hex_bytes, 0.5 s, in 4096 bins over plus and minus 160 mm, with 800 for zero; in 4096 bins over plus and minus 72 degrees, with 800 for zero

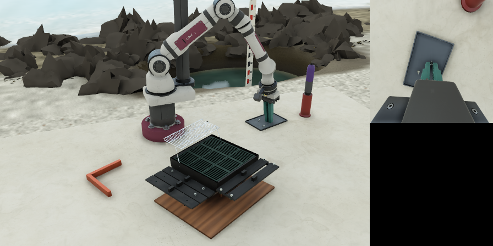R 324 757 1434, 12 99 12, 71 0 -70, 6. Camera 773, -1 47 88, 100 3 0

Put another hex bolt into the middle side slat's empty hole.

8058087788047F5800F4C
